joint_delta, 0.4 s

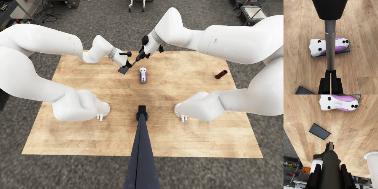R joints 31 -19 6 134 33 47 100, 381 2 293, 7 51 -86, -98 -10 -14, 32. L joints 64 -16 -46 149 43 40 -111, 393 112 155, -5 -63 -78, -100 10 -2, 2. Camera -104 1 782, 36 0 -93, 1 -100 0

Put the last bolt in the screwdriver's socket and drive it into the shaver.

R501497498501504501495488 L488495494504488507494508
